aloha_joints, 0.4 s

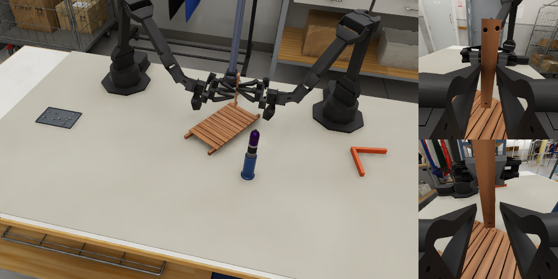R joints 60 16 120 135 44 -150, 236 34 151, 1 99 -17, 100 -1 0, 34. L joints 49 5 137 133 62 -153, 236 60 182, 0 -100 0, -100 0 0, 20. Camera 1261 138 887, -72 -12 -69, -21 98 4
[0.864, 0.095, 2.391, 2.319, 1.083, -2.676, 0.30, 1.048, 0.278, 2.089, 2.364, 0.764, -2.620, 0.51]

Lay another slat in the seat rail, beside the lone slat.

[0.863, 0.095, 2.390, 2.319, 1.083, -2.678, 0.23, 1.059, 0.287, 2.074, 2.386, 0.751, -2.632, 0.23]
